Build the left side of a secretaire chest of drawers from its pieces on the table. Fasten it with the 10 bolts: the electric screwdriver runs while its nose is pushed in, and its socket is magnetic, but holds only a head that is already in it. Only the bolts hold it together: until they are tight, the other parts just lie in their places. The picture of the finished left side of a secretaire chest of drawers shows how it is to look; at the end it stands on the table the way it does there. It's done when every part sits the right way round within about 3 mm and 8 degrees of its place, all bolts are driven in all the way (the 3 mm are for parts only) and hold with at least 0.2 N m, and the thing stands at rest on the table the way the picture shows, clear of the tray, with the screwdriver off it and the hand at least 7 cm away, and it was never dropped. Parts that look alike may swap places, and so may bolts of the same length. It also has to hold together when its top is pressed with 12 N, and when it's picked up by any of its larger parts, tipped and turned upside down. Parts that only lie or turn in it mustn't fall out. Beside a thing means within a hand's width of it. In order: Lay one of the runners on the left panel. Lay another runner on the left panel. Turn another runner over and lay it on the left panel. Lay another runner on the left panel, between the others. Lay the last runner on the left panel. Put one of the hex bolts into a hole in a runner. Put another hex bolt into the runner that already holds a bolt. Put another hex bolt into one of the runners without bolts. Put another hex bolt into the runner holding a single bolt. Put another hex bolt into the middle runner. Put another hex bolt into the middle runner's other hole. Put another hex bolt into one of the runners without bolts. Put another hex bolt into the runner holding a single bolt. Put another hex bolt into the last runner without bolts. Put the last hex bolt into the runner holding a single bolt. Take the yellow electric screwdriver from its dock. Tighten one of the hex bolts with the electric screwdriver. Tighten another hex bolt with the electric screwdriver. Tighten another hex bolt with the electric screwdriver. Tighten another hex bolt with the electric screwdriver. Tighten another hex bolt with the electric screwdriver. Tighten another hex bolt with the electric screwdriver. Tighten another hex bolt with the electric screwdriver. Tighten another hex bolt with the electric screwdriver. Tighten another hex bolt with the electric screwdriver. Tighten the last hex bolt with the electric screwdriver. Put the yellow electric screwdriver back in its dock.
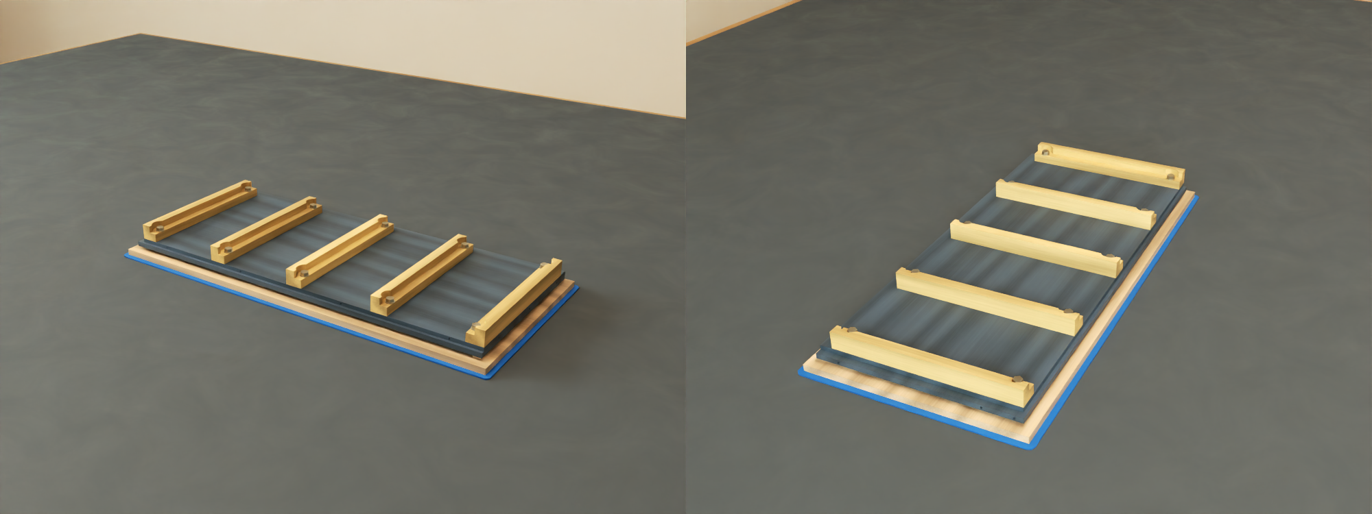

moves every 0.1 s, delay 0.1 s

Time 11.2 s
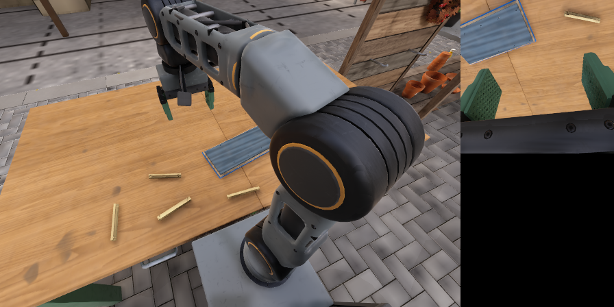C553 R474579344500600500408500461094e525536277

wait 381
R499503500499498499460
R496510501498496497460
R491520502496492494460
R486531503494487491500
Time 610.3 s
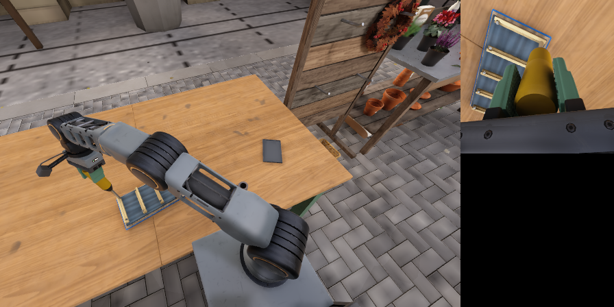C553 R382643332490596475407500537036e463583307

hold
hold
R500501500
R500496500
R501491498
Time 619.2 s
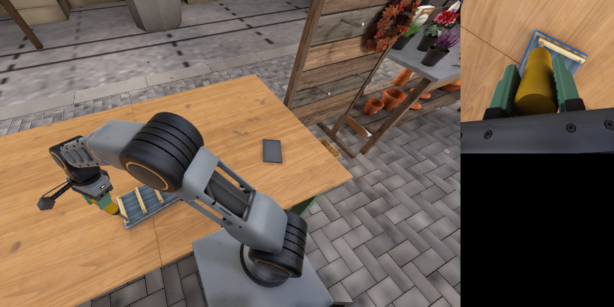C553 R398643309491596475407500536036e475559294

hold
hold
hold
hold
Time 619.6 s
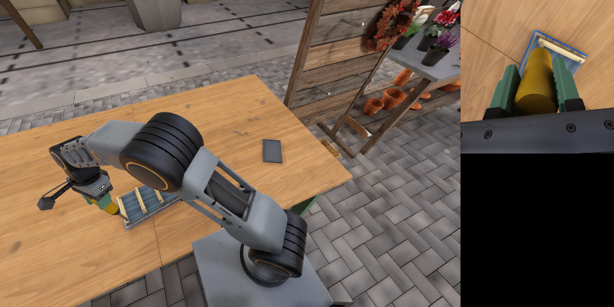C553 R398643309491596475407500536036e475559294

hold
hold
hold
R500500500
R500496499
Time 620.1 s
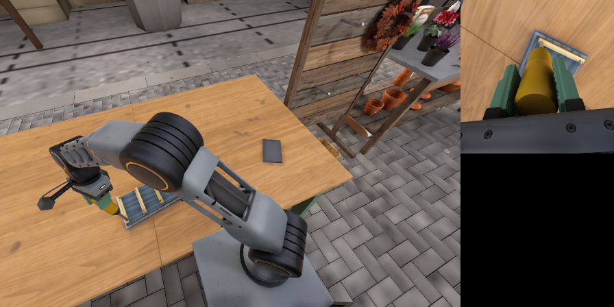C553 R398643309491596475407500536036e475559294

R503490501
R508484505
R518483512
R527491518
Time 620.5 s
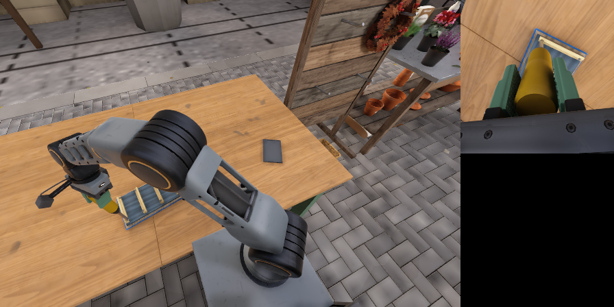C553 R399639309490597476407500536036e477557294

R528498519
R524501516
R515503510500500500500
R506504505
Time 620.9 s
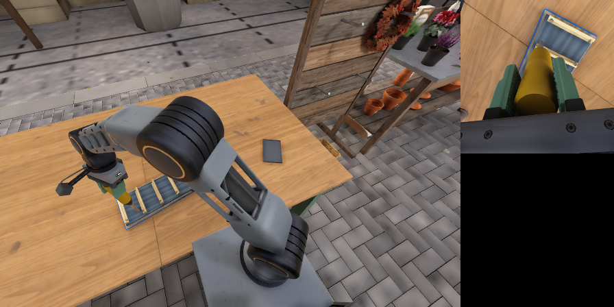C553 R410638317490596475407500536036e483552296

R501502501
hold
hold
hold
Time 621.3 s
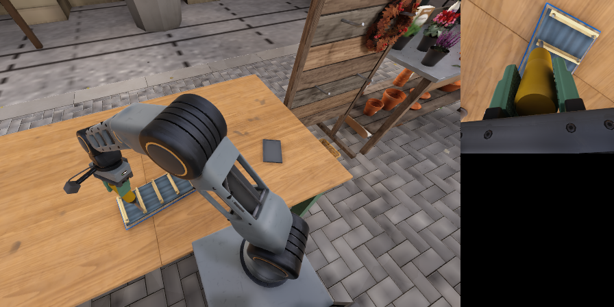C553 R411639318490596475407500536036e484552296

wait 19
R501500500
R501501500
R501502500
R501502500
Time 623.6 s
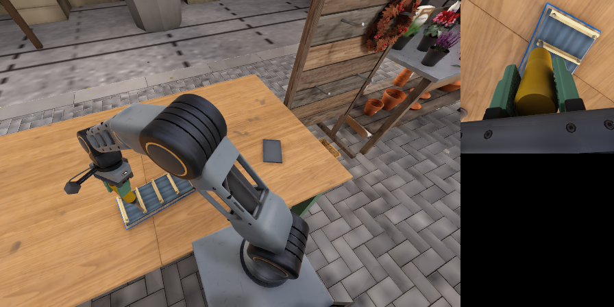C553 R411640318490596475407500536036e484552296

R501501500
R500501500
R500503501
R500504501
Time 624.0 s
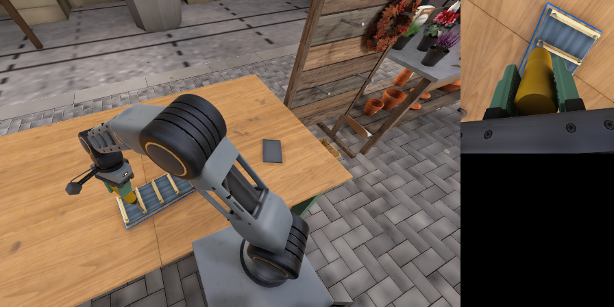C553 R412640318490596475407500536036e484553297

R500503500
hold
R500504500
hold
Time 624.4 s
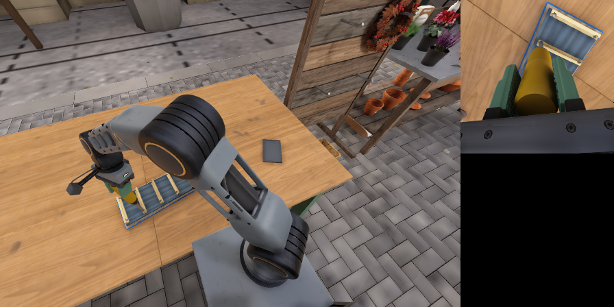C553 R411641318490596475407500536036e483553297

hold
R500503500
hold
R500504500
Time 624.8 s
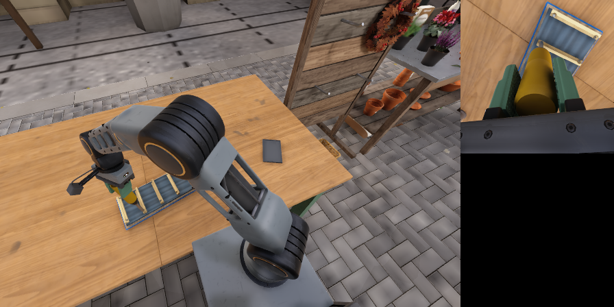C553 R411642318490596475407500536036e483553297

hold
hold
hold
hold
